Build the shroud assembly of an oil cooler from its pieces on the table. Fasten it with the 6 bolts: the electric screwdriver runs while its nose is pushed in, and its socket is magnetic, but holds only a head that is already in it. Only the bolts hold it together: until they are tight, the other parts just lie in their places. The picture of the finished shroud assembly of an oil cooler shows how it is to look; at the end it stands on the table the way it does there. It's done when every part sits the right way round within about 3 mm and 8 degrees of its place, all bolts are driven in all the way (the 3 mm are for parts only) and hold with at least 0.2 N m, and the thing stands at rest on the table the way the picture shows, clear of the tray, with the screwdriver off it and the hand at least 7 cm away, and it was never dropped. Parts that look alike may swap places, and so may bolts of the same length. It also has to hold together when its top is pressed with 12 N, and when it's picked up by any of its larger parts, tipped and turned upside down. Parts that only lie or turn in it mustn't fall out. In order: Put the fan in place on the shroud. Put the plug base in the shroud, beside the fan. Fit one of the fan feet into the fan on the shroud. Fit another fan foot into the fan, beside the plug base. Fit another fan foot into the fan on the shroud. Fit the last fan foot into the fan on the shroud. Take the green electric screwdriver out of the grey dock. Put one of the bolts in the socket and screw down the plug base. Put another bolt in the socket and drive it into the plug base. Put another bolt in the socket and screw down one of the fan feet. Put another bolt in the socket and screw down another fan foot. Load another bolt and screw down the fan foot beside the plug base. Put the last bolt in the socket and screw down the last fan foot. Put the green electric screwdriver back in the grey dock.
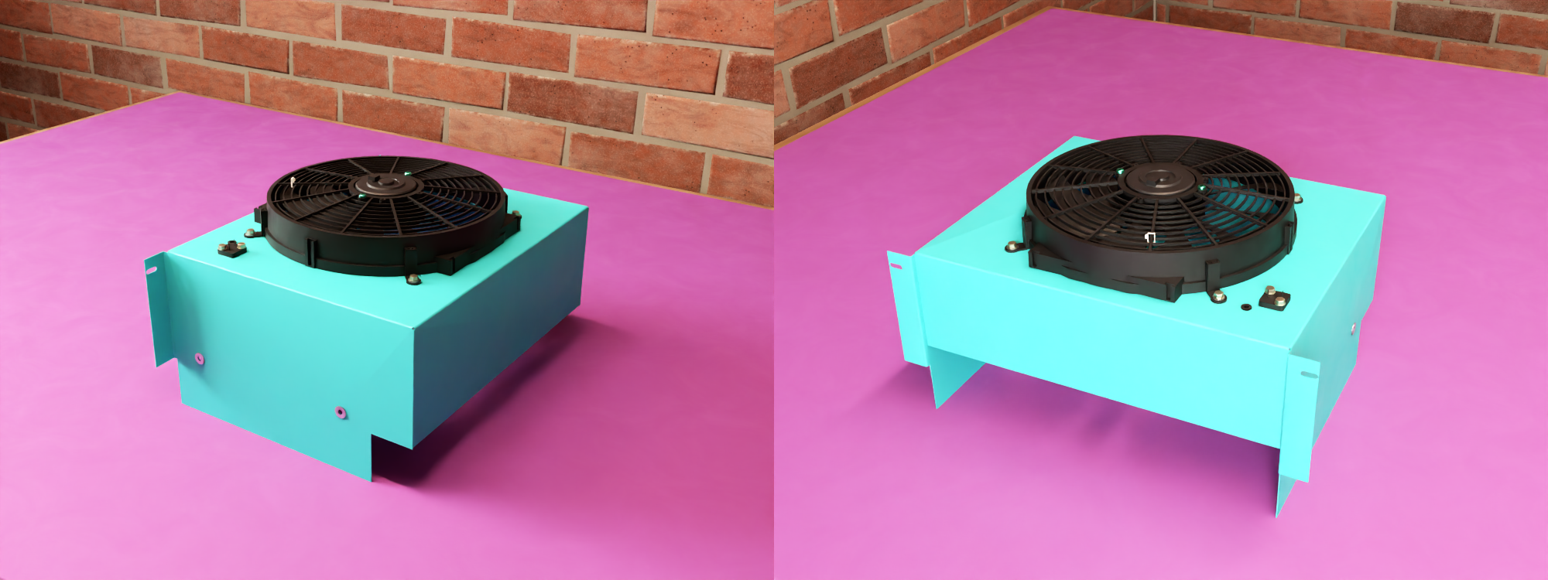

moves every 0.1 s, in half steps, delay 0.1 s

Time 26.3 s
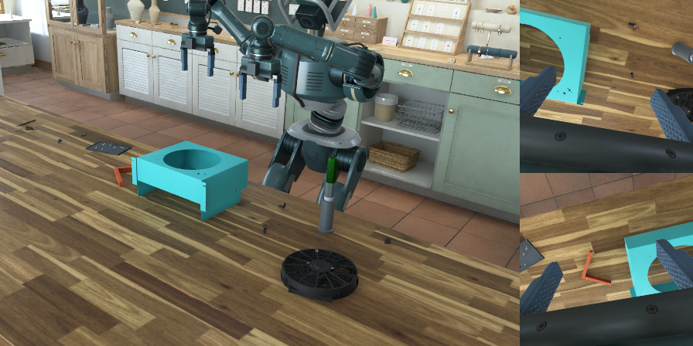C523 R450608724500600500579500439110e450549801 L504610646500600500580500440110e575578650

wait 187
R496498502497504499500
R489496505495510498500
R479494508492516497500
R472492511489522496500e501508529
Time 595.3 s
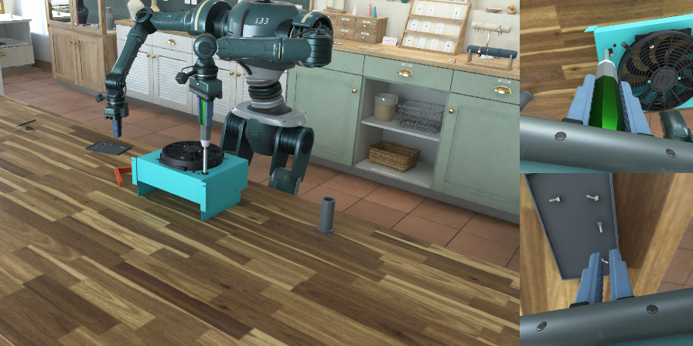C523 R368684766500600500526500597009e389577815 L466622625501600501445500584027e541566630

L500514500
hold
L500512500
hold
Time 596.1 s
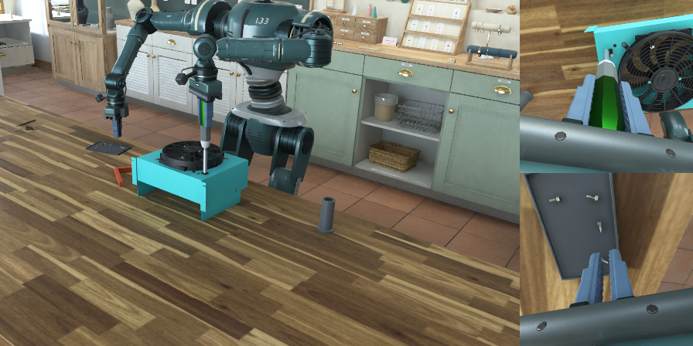C523 R368684766500600500526500597009e389577815 L466623625501600501445500584027e541567630

L500512500
hold
L500512500
hold
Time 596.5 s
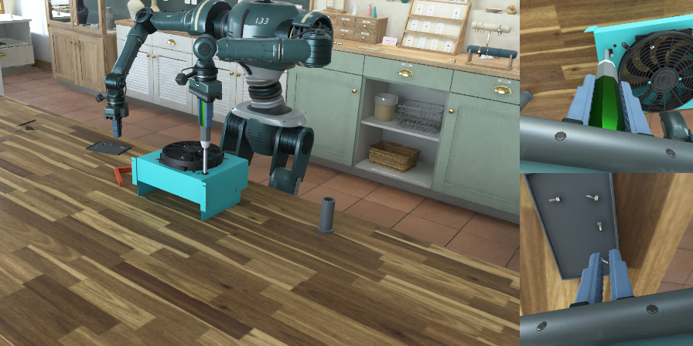C523 R368684766500600500526500597009e389577815 L466623625501600501445500584027e541567630

L500512500
hold
L500512500
hold
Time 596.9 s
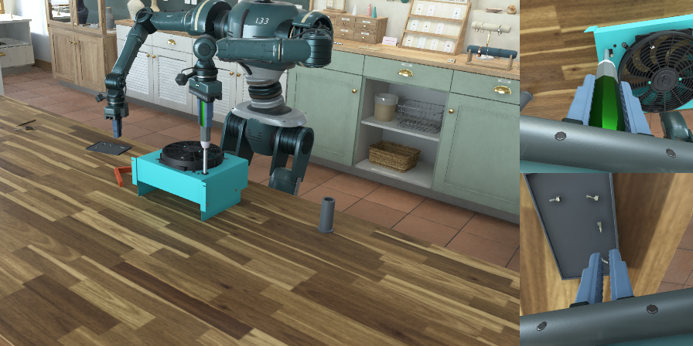C523 R368684766500600500526500597009e389577815 L466623625501600501445500584027e541567630

L500512500
hold
L500512500
hold
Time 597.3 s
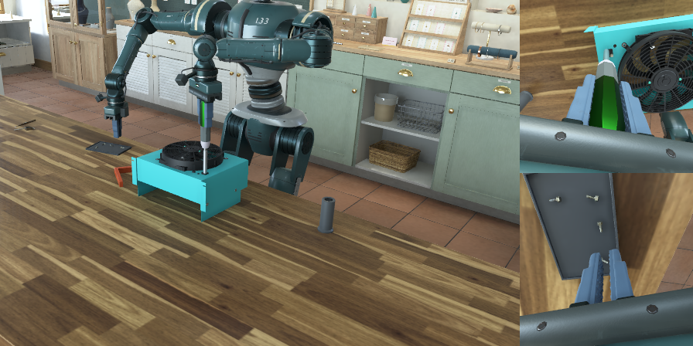C523 R368684766500600500526500597009e389577815 L466623625501600501445500584027e541567630

L500512500
hold
L500512500
L500514500
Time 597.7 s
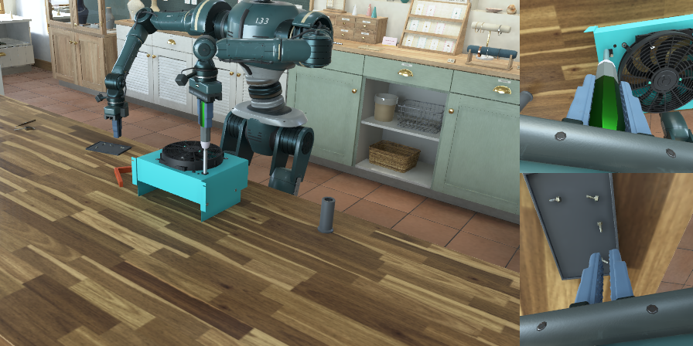C523 R368684766500600500526500597009e389577815 L466623625501600501445500584027e541567630

hold
L500512500
hold
hold
